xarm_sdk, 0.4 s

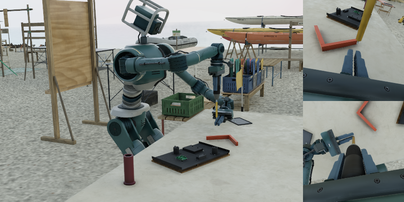R 465 0 1021, 0 0 -100, -9 -100 0, 36. L 466 10 821, -4 -95 -31, -100 4 -1, 5. Base. Camera 1062 -1982 1379, -44 88 -20, 90 44 -3
right.set_servo_cartesian([465.3, 0.0, 1021.2, 179.9, -0.1, -5.0])
right.set_gripper_position(282)
left.set_servo_cartesian([466.0, 10.5, 821.3, -178.5, -72.2, -93.9])
left.set_gripper_position(42)
base.move(0.0, 0.0, 0.0)

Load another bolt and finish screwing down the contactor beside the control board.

right.set_servo_cartesian([463.7, -9.4, 1038.0, 179.9, -0.1, -7.2])
right.set_gripper_position(3)
left.set_servo_cartesian([465.0, 30.0, 820.6, -186.7, -67.7, -85.1])
left.set_gripper_position(93)
base.move(0.0, -0.2, 0.0)
